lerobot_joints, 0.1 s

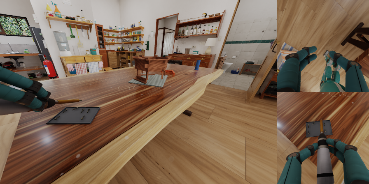R joints 122 23 -96 101 -97 98 60, 448 -17 131, 36 -45 -82, -74 -67 4, 20, tips 0 -20 145, 12 17 146, -12 18 146. L joints 56 105 -20 89 105 -104 133, 419 524 291, 0 0 -100, 55 -83 0, 33, tips 0 26 146, 12 -24 147, -12 -24 146. Torso joints 426. Base. Head -44 25. Camera 168 -64 233, 65 -63 -42, -70 -72 0
{"right_j1.pos": 122.4, "right_j2.pos": 23.3, "right_j3.pos": -96.4, "right_j4.pos": 101.4, "right_j5.pos": -97.4, "right_j6.pos": 98.2, "right_j7.pos": 59.7, "right_grip.pos": 16, "right_thumb_x.pos": 0.0, "right_thumb_y.pos": -19.6, "right_thumb_z.pos": 144.6, "right_index_x.pos": 11.5, "right_index_y.pos": 16.7, "right_index_z.pos": 146.0, "right_middle_x.pos": -11.5, "right_middle_y.pos": 18.1, "right_middle_z.pos": 145.6, "left_j1.pos": 55.9, "left_j2.pos": 105.2, "left_j3.pos": -20.1, "left_j4.pos": 88.5, "left_j5.pos": 104.7, "left_j6.pos": -104.0, "left_j7.pos": 133.3, "left_grip.pos": 26, "left_thumb_x.pos": 0.0, "left_thumb_y.pos": 26.0, "left_thumb_z.pos": 145.8, "left_index_x.pos": 11.5, "left_index_y.pos": -24.4, "left_index_z.pos": 147.1, "left_middle_x.pos": -11.5, "left_middle_y.pos": -24.1, "left_middle_z.pos": 146.3, "t1.pos": 426.5, "forward.pos": 0.0, "left.pos": 0.0, "turn_left.pos": 0.0, "pan.pos": -44.1, "tilt.pos": 24.9}

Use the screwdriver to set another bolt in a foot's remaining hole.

{"right_j1.pos": 122.8, "right_j2.pos": 34.3, "right_j3.pos": -92.1, "right_j4.pos": 104.2, "right_j5.pos": -92.1, "right_j6.pos": 97.2, "right_j7.pos": 55.2, "right_grip.pos": 4, "right_thumb_x.pos": 0.0, "right_thumb_y.pos": 5.2, "right_thumb_z.pos": 132.8, "right_index_x.pos": 11.5, "right_index_y.pos": -1.0, "right_index_z.pos": 139.0, "right_middle_x.pos": -11.5, "right_middle_y.pos": -4.6, "right_middle_z.pos": 134.9, "left_j1.pos": 55.9, "left_j2.pos": 105.2, "left_j3.pos": -20.0, "left_j4.pos": 88.5, "left_j5.pos": 104.7, "left_j6.pos": -104.0, "left_j7.pos": 133.4, "left_grip.pos": 26, "left_thumb_x.pos": 0.0, "left_thumb_y.pos": 25.9, "left_thumb_z.pos": 145.9, "left_index_x.pos": 11.5, "left_index_y.pos": -24.5, "left_index_z.pos": 147.0, "left_middle_x.pos": -11.5, "left_middle_y.pos": -24.0, "left_middle_z.pos": 146.3, "t1.pos": 426.5, "forward.pos": 0.0, "left.pos": 0.0, "turn_left.pos": 0.0, "pan.pos": -44.0, "tilt.pos": 24.9}
